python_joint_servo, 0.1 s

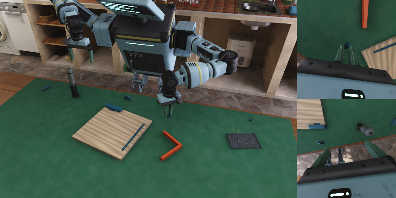R joints 19 130 29 129 129 -75 48, 361 -286 277, 0 0 -100, 0 -100 0, 110. L joints 122 53 -99 116 -93 83 98, 462 241 78, 0 1 -100, 56 -83 0, 15. Torso joints 357. Base. Camera 1397 412 889, -76 -23 -60, -28 96 -1
right.servo_j([0.338, 2.275, 0.504, 2.255, 2.255, -1.315, 0.845])
right.gripper.move(0.110)
left.servo_j([2.124, 0.919, -1.727, 2.022, -1.624, 1.444, 1.704])
left.gripper.move(0.015)
torso.move(0.357)
base.move(0.000, 0.000, 0.000)

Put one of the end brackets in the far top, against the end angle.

right.servo_j([0.339, 2.274, 0.504, 2.254, 2.256, -1.315, 0.845])
left.servo_j([2.109, 0.790, -1.699, 1.950, -1.615, 1.451, 2.005])
left.gripper.move(0.012)
